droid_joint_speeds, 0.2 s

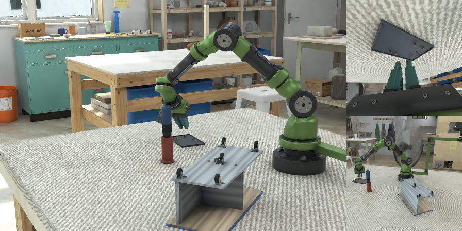R joints 35 44 -25 91 -43 65 89, 177 -442 70, -53 -31 -79, 57 -82 -6, 12. Camera 1087 1149 540, -46 -85 -23, -88 48 -2

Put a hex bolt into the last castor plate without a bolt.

[0.26, 0.38, 0.08, -0.47, 0.29, 0.03, 0.11, 0.87]
